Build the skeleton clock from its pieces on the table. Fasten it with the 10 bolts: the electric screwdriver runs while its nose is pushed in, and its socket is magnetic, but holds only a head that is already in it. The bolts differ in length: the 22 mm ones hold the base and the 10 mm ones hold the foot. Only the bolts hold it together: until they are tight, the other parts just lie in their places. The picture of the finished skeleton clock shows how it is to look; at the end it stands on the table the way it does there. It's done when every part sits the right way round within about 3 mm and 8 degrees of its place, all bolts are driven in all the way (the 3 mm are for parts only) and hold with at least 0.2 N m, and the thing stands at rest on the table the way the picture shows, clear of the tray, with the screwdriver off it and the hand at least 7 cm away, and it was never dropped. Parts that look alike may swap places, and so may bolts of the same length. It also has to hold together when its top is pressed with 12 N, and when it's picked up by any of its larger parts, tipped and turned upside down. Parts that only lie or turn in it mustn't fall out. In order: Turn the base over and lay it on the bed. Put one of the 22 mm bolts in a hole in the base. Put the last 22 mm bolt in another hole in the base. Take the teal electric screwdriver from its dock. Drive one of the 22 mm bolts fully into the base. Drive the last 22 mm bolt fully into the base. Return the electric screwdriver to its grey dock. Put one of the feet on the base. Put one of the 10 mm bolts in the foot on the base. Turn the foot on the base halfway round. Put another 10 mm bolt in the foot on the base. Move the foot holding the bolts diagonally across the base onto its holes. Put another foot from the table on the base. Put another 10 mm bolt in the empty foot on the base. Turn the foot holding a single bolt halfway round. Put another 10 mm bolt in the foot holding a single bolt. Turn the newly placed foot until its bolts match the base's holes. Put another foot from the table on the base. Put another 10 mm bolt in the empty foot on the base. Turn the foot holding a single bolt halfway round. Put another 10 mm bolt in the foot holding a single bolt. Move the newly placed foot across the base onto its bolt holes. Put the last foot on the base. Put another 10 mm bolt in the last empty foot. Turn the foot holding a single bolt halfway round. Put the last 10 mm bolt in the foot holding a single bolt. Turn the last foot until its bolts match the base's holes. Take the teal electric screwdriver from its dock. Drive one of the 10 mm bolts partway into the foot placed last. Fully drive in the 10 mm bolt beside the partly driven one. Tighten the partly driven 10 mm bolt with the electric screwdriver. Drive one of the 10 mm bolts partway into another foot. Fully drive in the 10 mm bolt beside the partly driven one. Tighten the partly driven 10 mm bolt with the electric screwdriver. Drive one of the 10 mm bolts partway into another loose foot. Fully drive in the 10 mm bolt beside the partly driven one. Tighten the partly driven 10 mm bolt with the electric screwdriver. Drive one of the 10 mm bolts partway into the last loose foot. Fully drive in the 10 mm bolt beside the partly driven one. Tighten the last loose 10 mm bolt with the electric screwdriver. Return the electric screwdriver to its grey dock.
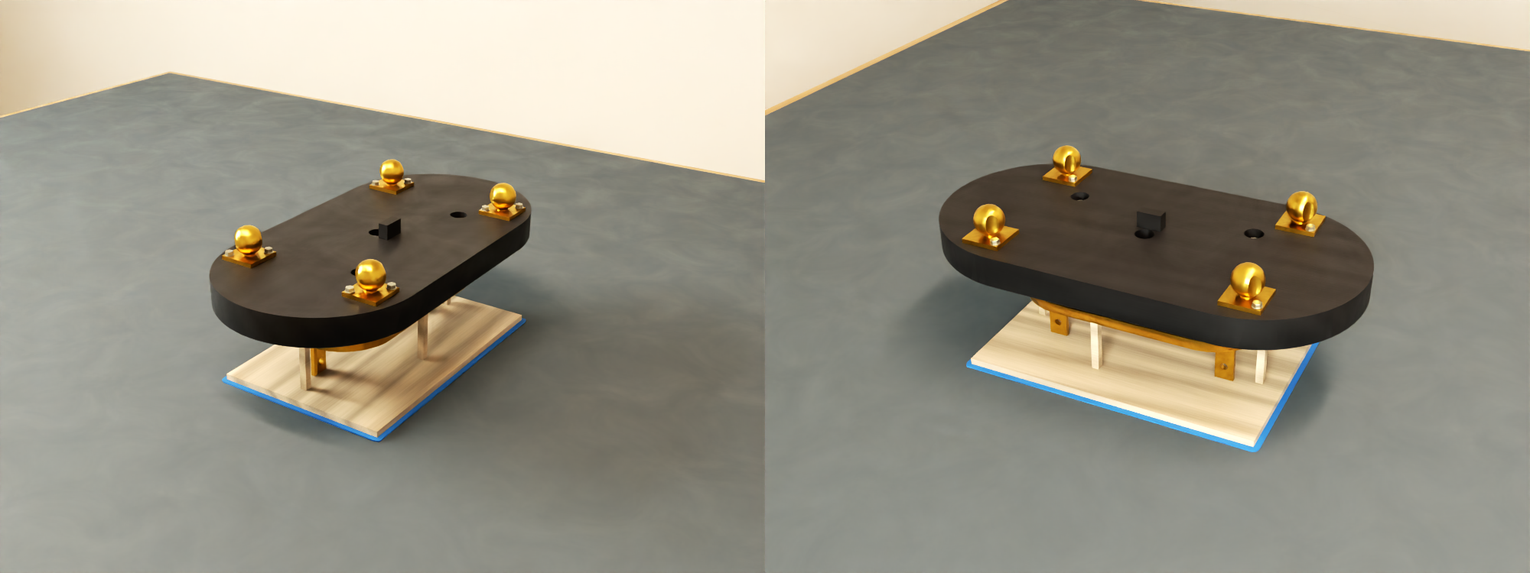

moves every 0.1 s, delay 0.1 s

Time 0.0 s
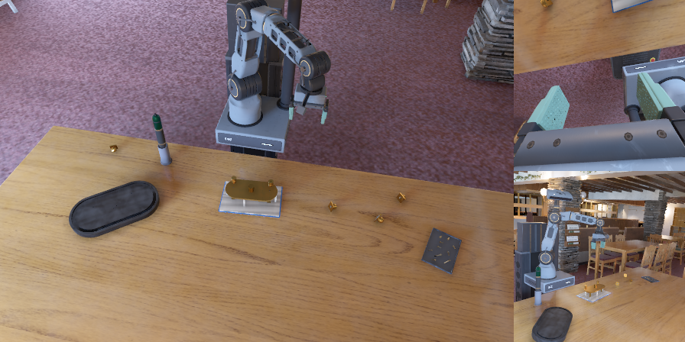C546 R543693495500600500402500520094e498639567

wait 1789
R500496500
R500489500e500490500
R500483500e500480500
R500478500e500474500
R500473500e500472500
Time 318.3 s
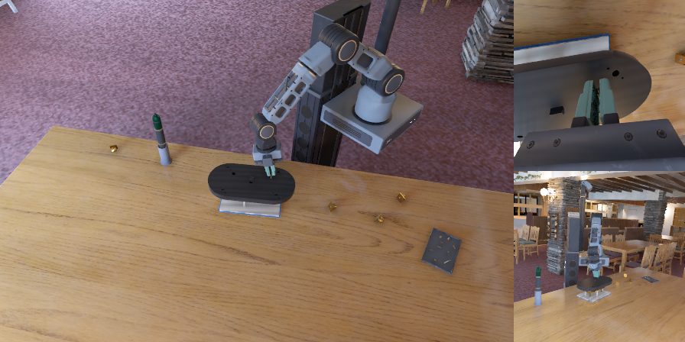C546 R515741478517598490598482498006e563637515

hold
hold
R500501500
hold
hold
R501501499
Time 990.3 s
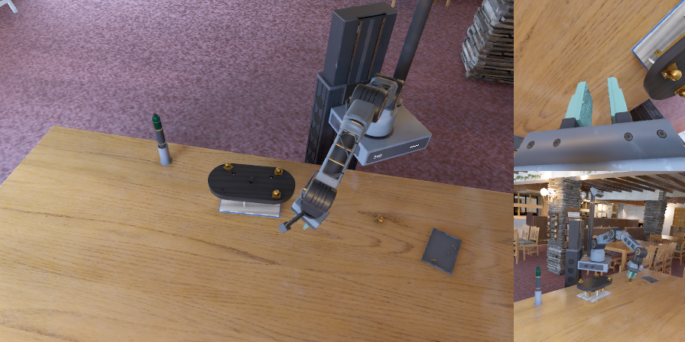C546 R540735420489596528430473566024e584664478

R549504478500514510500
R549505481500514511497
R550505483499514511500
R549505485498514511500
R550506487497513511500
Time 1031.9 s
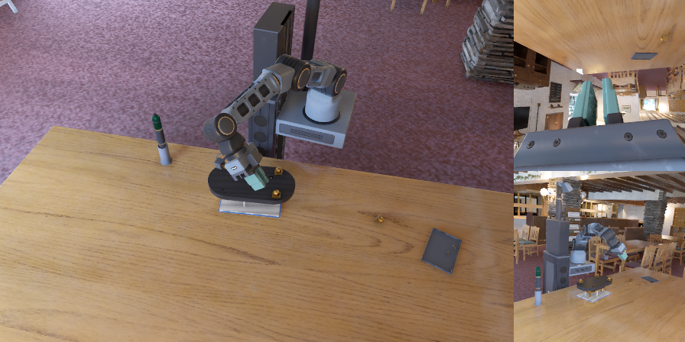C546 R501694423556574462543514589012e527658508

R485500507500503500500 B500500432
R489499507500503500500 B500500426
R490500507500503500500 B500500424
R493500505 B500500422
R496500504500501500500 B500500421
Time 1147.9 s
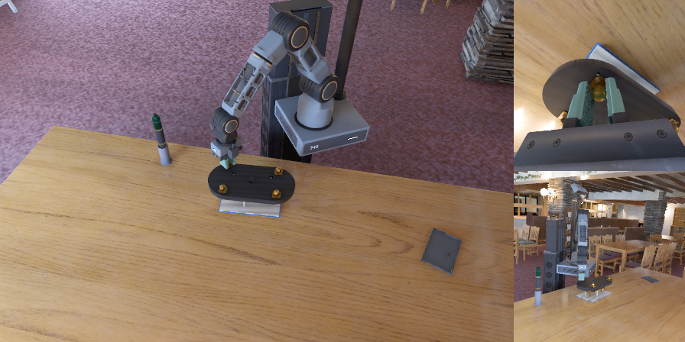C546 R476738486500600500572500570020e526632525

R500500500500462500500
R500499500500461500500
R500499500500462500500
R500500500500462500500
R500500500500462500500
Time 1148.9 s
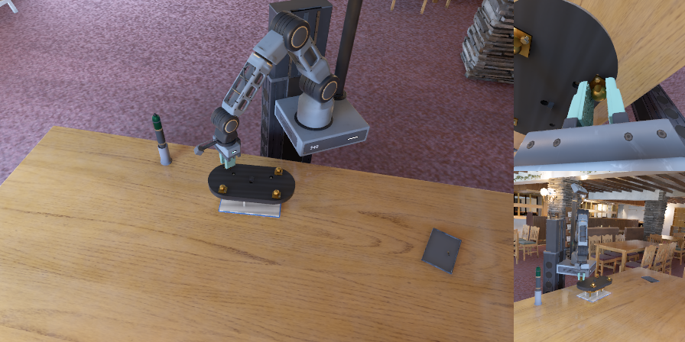C546 R476738486500600500436500577020e526632525

R500500500500462500500
R500500500500462500500
R500500500501462500500
R500499500501464500500
R500500500500469500500
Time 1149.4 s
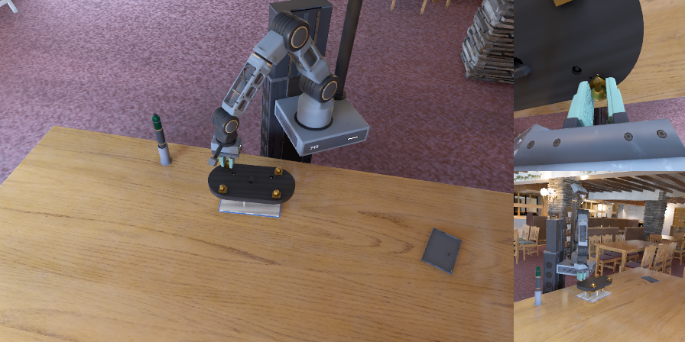C546 R476738486500600501401500515020e526632525

R500500500500478500500
R500500500500486500500
R501500500500493500500
R501500501500498500500
R500499500
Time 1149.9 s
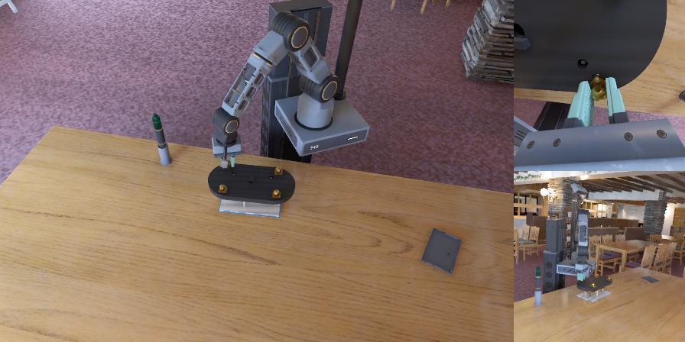C546 R476738486500600500401500484020e526632525

hold
hold
R500500500
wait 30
R500501500
R500502500
R500503500
R500504501
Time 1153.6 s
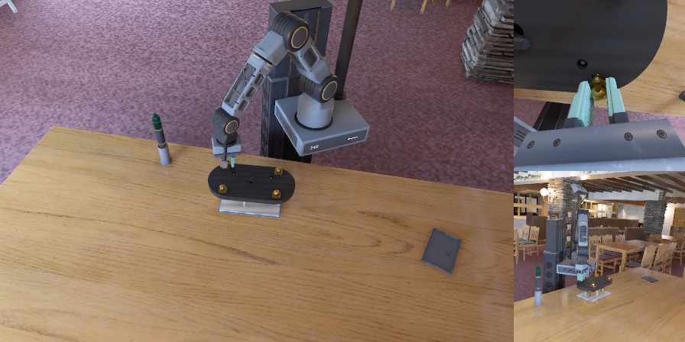C546 R476739486500600500401500484020e526632525

R500504500
hold
R500501500
hold
hold
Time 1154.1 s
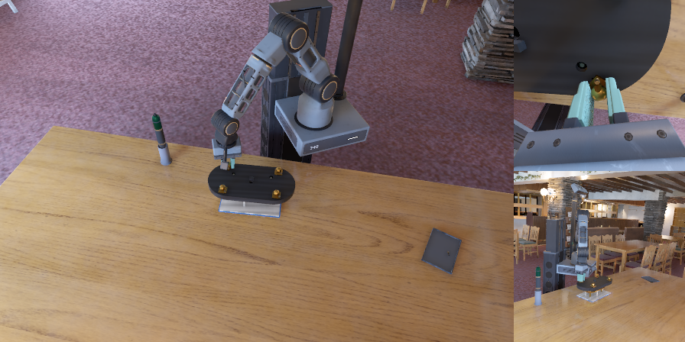C546 R476740486500600500401500484020e525633524

R500500500
hold
R500501500
hold
R500502500
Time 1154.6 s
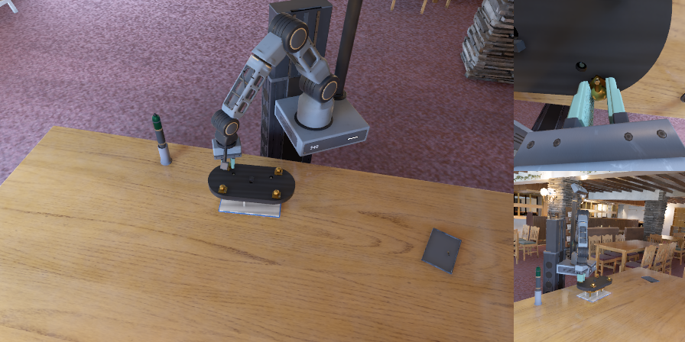C546 R476741486500600500401500484020e525633524

hold
R500500500
hold
hold
hold
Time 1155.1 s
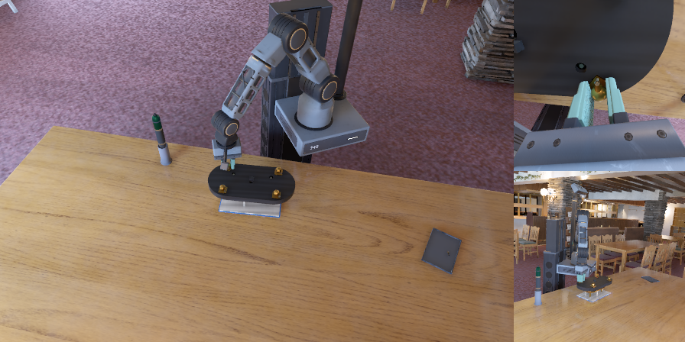C546 R476741486500600500401500484020e525633524

hold
hold
hold
hold
hold
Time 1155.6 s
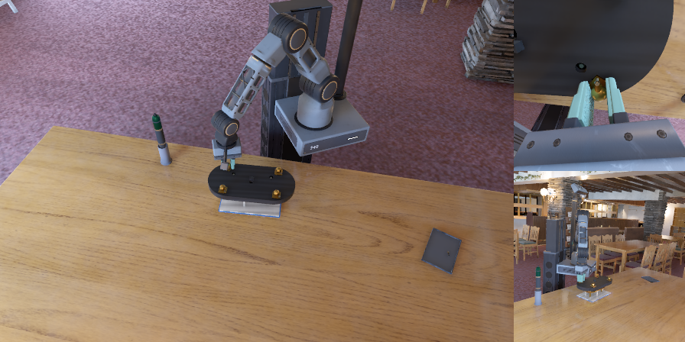C546 R476741486500600500401500484020e525633524

hold
R500500500500500500515
R500500500500500500512
hold
hold
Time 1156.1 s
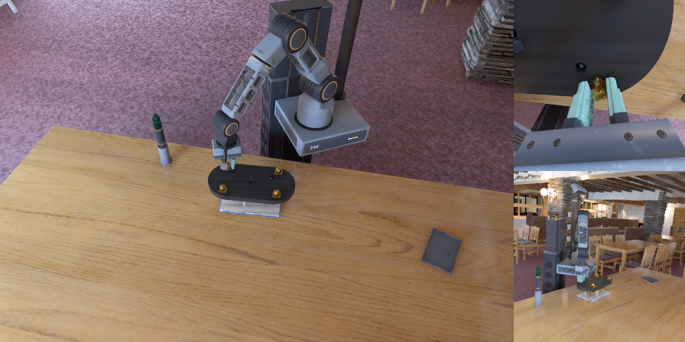C546 R476741486500600500401500484025e525633524

R500498500
R500493500
R500489500
R500487500
R500488499
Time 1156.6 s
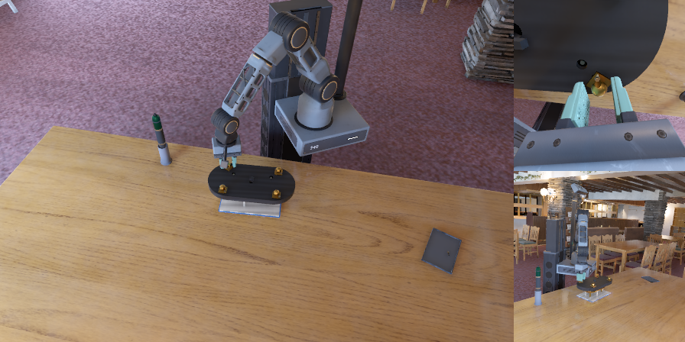C546 R476738486500600500401500484032e526632525

hold
R500499500
hold
hold
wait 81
R501499498
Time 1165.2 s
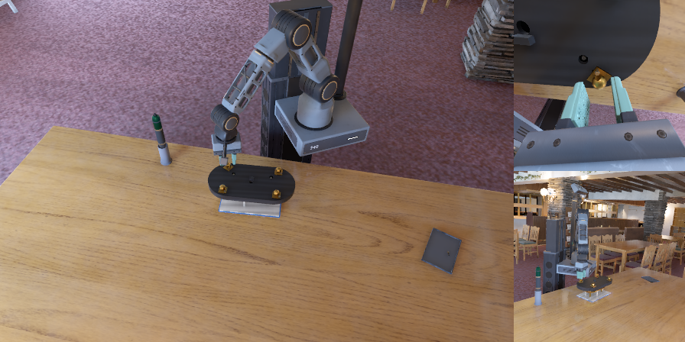C546 R476735486500600500401500484032e528631526

R501497494500500501500
R503494487500500502503
R507492475501501503500
R510492464501502504500
R514494456500502505500
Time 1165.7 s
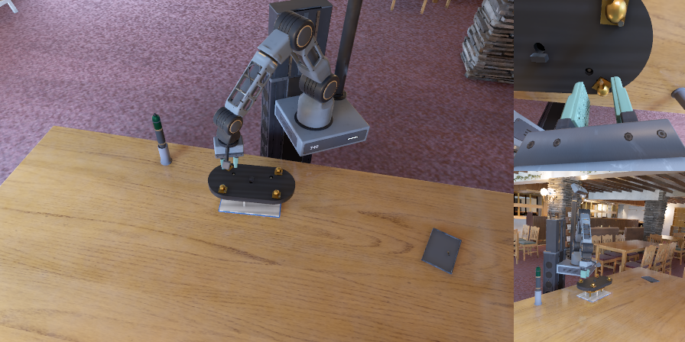C546 R478732477496600501401496485032e529631524

R518496452500502505496
R522498452499502505500
R526501452498502506500
R528504454497502505497
R529506456497502505496
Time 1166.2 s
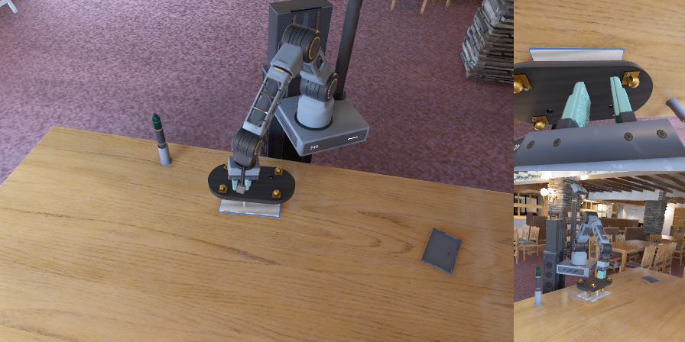C546 R490731451486599501402486489028e534635512

R531506458496502505500
R535506459496501504500
R538505461495501504500
R538504464495502504497
R541503465495502503507
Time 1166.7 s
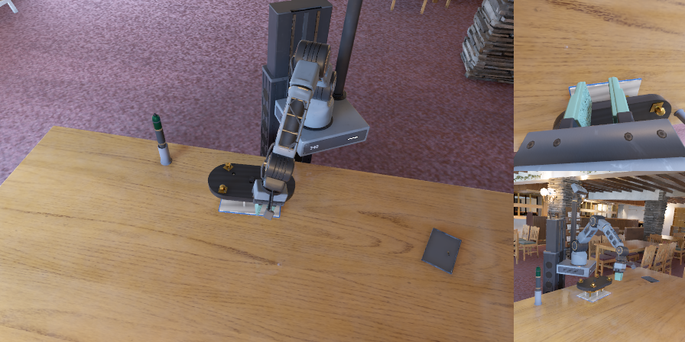C546 R509734428477597494403477494024e542641500

R542502468494501502500
R545502470493501502500
R546503471494501502500
R547503473494501502500
R548504476493501501497
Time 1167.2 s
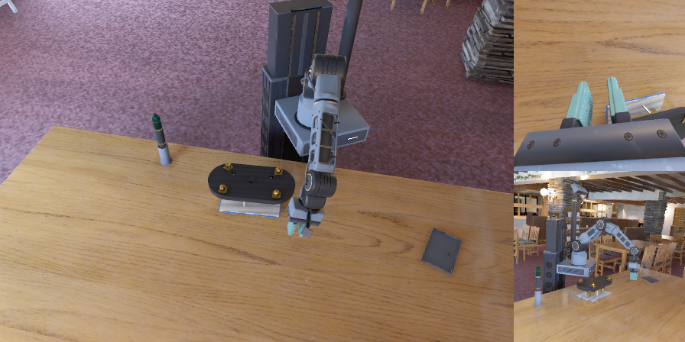C546 R533736410472595485404471499024e553646492

R549504479493501501507
R551504480493500500500
R552505482493500499500
R551505486493501499500
R553506489493501499500
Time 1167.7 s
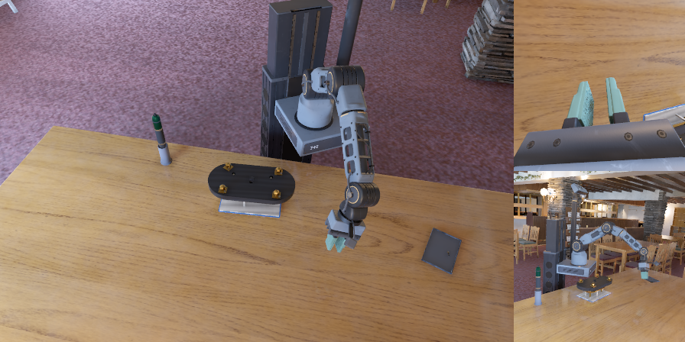C546 R561738399471592473404471505021e566652488

R553507491493500499496
R554506493493500498500
R554506495493500497500
R554506497493500497500
R554506499494499497500
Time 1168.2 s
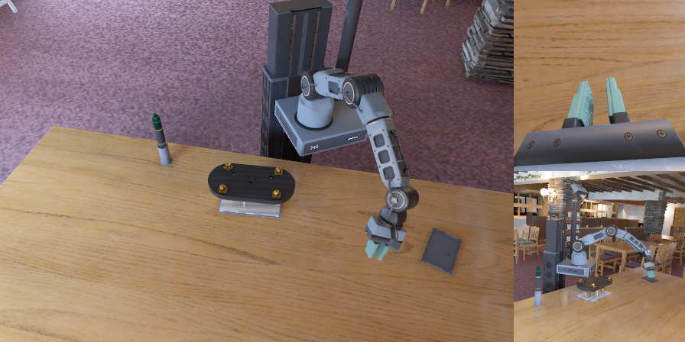C546 R591742395473588461404475510018e580659486

R555507502494499496500
R555507504494500496497
R554507507494500496500
R553507509494499495500
R551507511494499495500
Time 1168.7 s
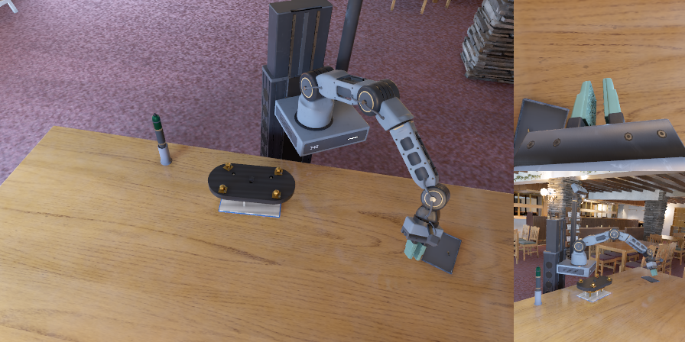C546 R622746396479585451402483512014e594666488

R551507513494499495500
R551506515495499494500
R551505517495499494496
R548506518495499494500
R542508517496499494500
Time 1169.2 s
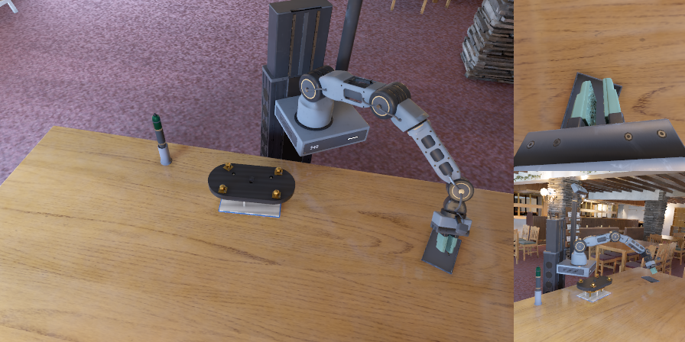C546 R650749404489581442401494511013e606673493

R526513511
R512517505499500498500
R504515501
R501508500
R500503500
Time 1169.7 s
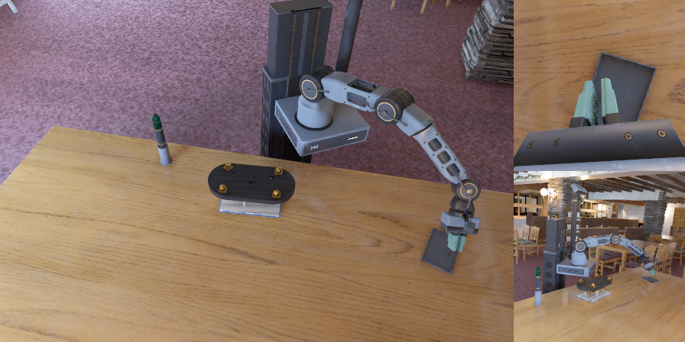C546 R660756408493579439401499511009e612679495

hold
hold
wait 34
R500503500500499500500
R500507500
R500511500500498500500
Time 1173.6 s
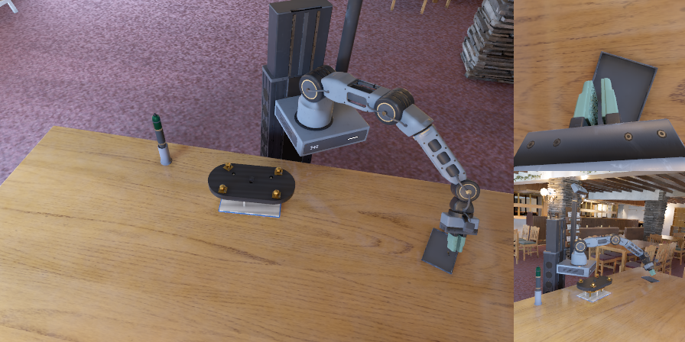C546 R661757408493579439401499510009e612680495

R500513500
R500511500500498500500
R501508500
R500505500500499500500
hold
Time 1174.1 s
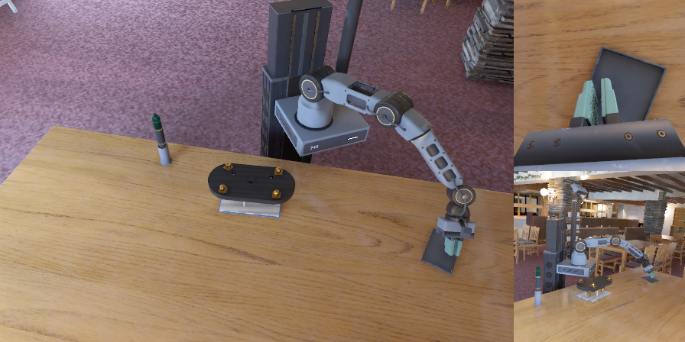C546 R661763408495579439400499507009e613684494

hold
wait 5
R500501500
R500502500
R500503500
R500504500
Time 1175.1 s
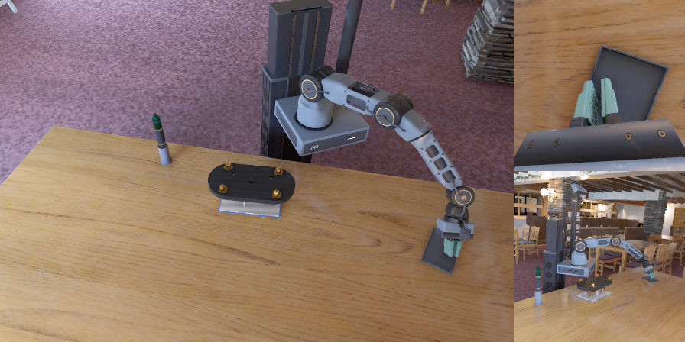C546 R661764408495579439400499507009e613684494

R500504500
R500504500
R500500500
hold
hold
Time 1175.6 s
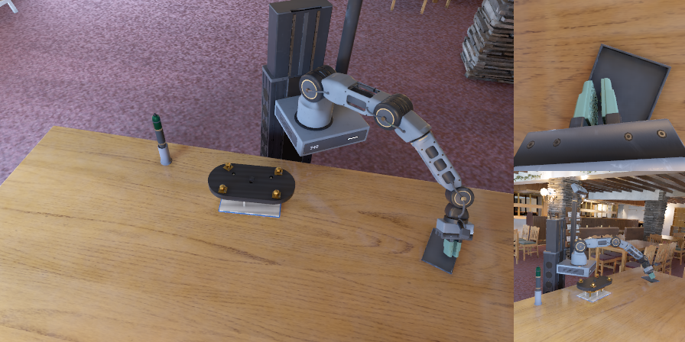C546 R661765408495579439400499507009e613685494

hold
hold
hold
hold
hold
hold
hold
hold
hold
hold
hold
hold
hold
R500500500500500500497
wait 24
R499499500
R499496500
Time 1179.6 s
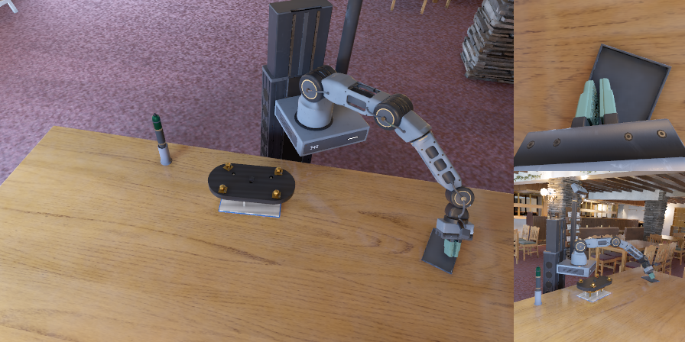C546 R661765408495579439400499507006e613685494

R499491499
R495485498501501500500
R486484496502504499500
R470488490503508498500
R456494485505511498500
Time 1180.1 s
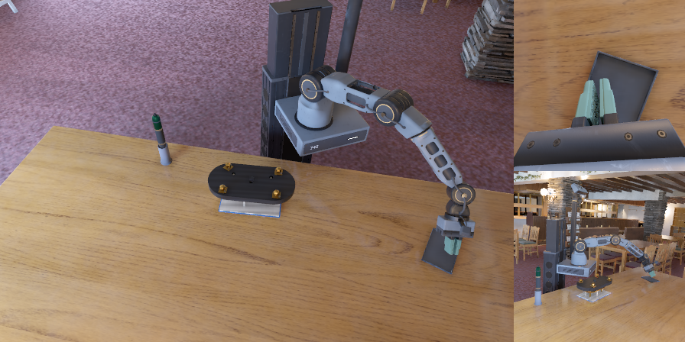C546 R658759408494580440400500509006e611680494

R449496484506513498500
R447496486507513497500
R448496489506513497500
R447495491506514497500
R448494494506514496500
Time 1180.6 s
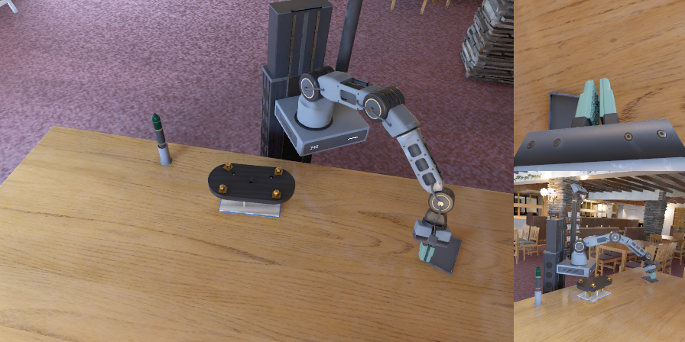C546 R630756400486586452406503533006e599672488

R447493496506514496500
R448492498506514496500
R447492500506514496500
R447492502506514495500
R448491504506514495500
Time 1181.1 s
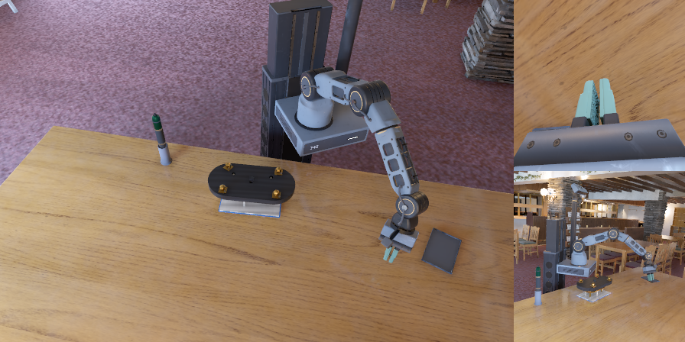C546 R601753399482592466418505557006e585664485

R449490506505515495500
R449491509505515494500
R449490511505515493500
R450490513505515493500
R451490516505516493500
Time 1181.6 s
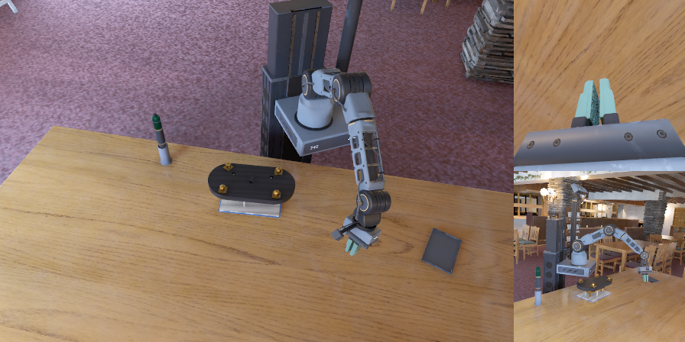C546 R572747403486597480438507578006e570656486

R452490519505516492500
R452489521504516491500
R453490522503516491500
R456491523503517491500
R455491524503518490500
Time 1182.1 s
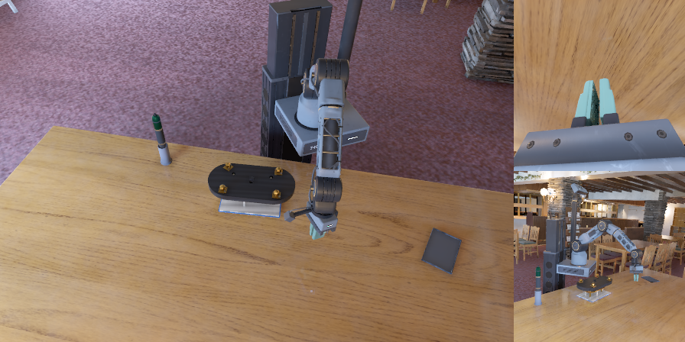C546 R546742414498599490466509594006e554648491

R456492526501518490500
R457492529500518490500
R459491530500518489500
R460490531499519489500
R462487531498519489500
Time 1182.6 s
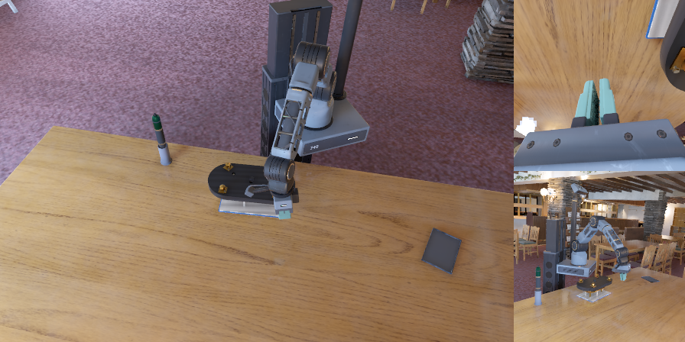C546 R522737429515598489503510599006e540641501

R465485532497519489500
R465489534496521489500
R465493536496522490500
R465494537495523491500
R466495539494524491500
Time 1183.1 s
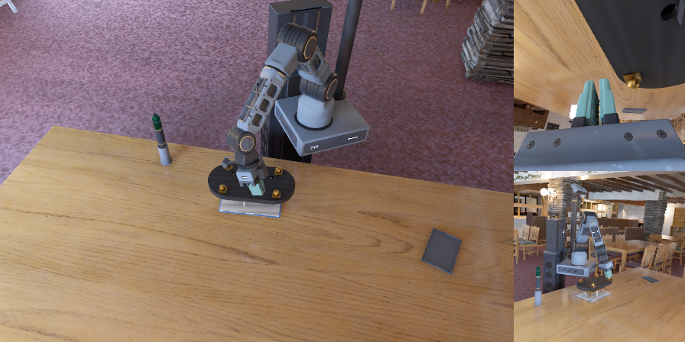C546 R501731448528592474543512589006e531635515

R468495541494524491500
R470495541494525492500
R471495542493525493500
R472496544493526493500
R476499545494526493500
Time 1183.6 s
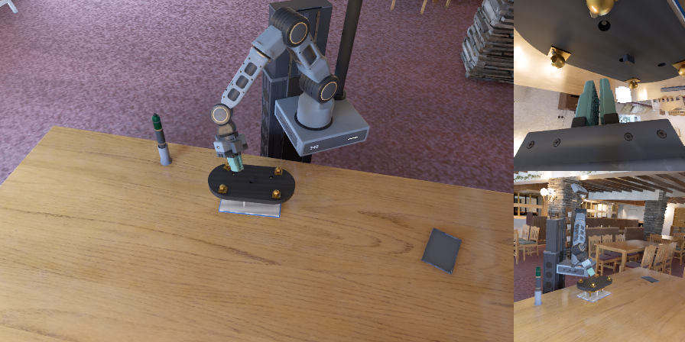C546 R484728471524582449581512557006e526630530

R480506543495525494500
R487517536498521494500
R494526525500515494500
R498527511500508497500
R500522502501503499500
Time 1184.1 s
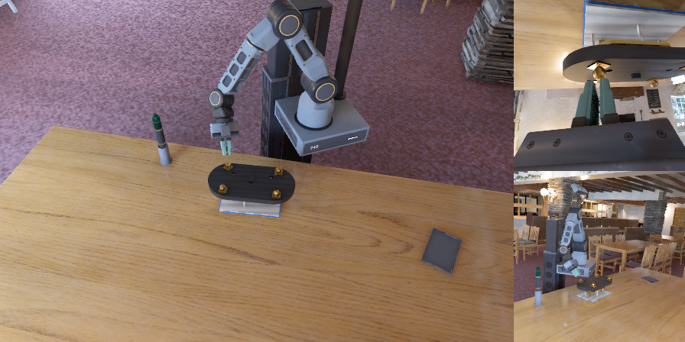C546 R475734492509576436598503518006e522630540

R501516498
R500509497500500500500
hold
hold
hold
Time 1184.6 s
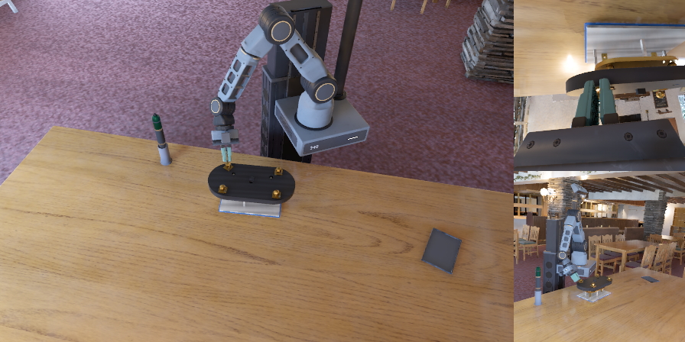C546 R475741492508576435599502515006e517633539

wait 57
R500501500
R501503500500500499500
R501504499
R500504499
R500503500
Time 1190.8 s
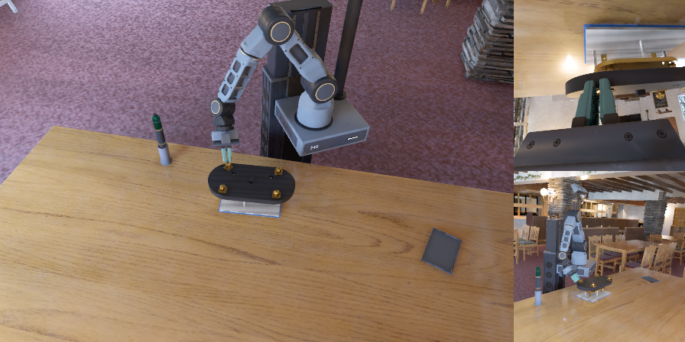C546 R475742492509576436599502515006e516634538

R500502500
R500502500
hold
hold
hold
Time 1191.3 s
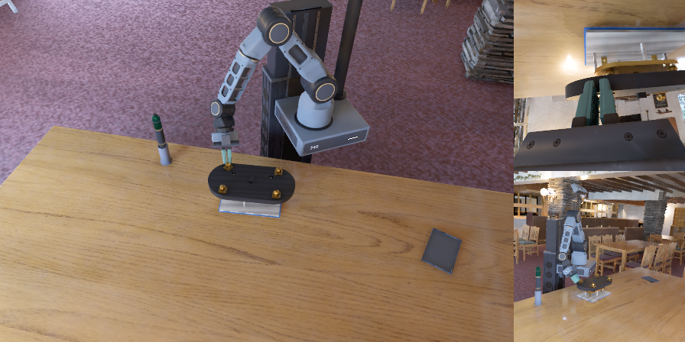C546 R475744492509576436599502515006e515635538

hold
hold
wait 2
R500500500500500500506
hold
hold
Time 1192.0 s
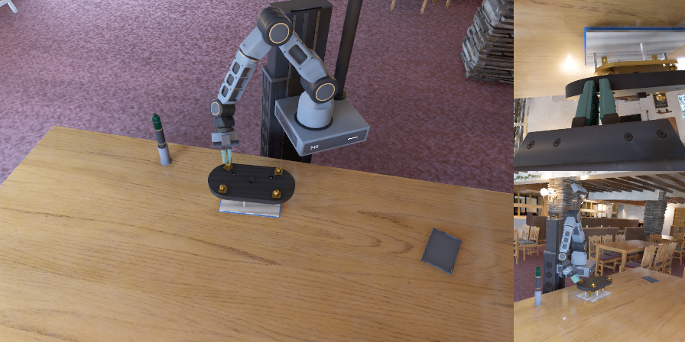C546 R475744492509576436599502515006e515635538

hold
hold
R500497502
R500495505
R499494506
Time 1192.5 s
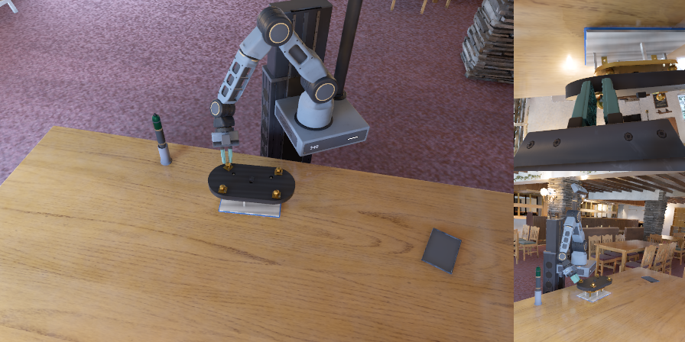C546 R475743492509576436599502515012e516634538

R499494505
R499496504
R500498502
hold
hold
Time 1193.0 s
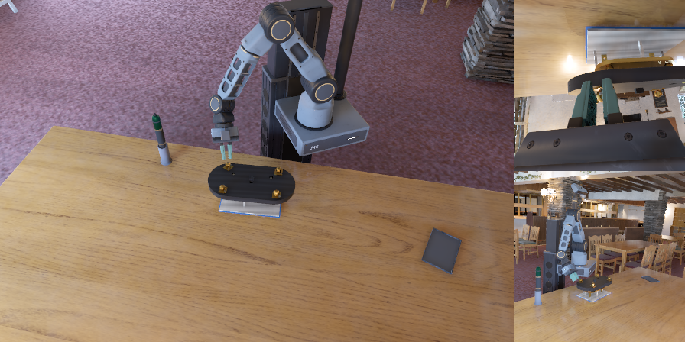C546 R475741495509576436599502515012e517633540

hold
hold
hold
hold
hold
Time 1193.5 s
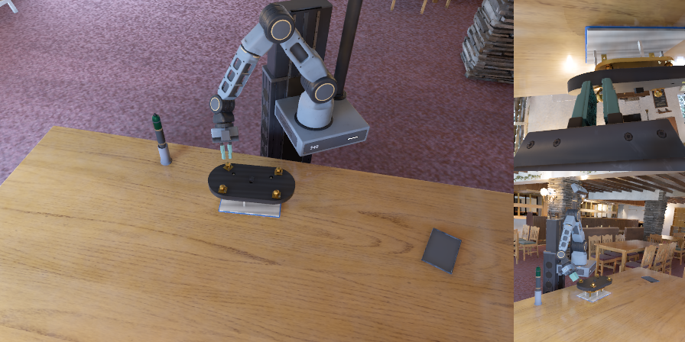C546 R475741495509576436599502515012e517633540

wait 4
R501496498501499500500
R502490495502498499504
R505481491504495498500
R509475488506493498508
R512481489512493496500
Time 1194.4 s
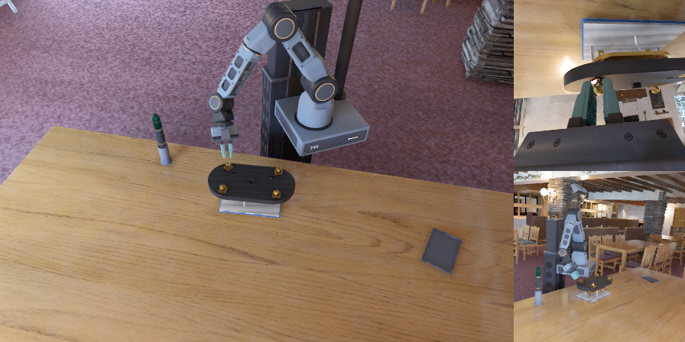C546 R476736493512578438598499519016e520631539

R513493493519494494504
R509499495523497497500
R505501497524499501504
R498504498523501505500
R493507497522503509504
